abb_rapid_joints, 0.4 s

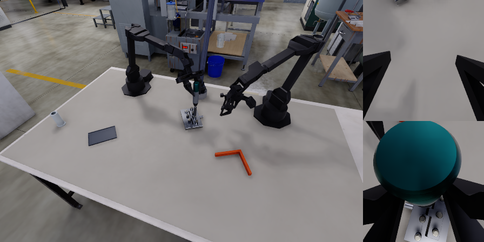R joints 75 14 86 -26 45 40, 257 43 205, 44 50 -74, 75 -67 -1, 31. L joints 50 -10 125 14 51 -47, 238 192 113, 1 -32 -95, -100 0 -1, 66. Camera 967 231 738, -66 -25 -71, -34 94 -2
T_ROB_R: MoveAbsJ [75.4,13.5,86.0,-25.6,44.5,39.9], vmax, fine, tool0;
T_ROB_R: g_MoveTo 30.6;
T_ROB_L: MoveAbsJ [50.4,-10.3,125.3,14.5,51.2,-47.2], vmax, fine, tool0;
T_ROB_L: g_MoveTo 66.0;

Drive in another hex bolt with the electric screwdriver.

T_ROB_R: MoveAbsJ [75.4,13.8,86.0,-25.9,44.3,40.6], vmax, fine, tool0;
T_ROB_R: g_MoveTo 25.7;
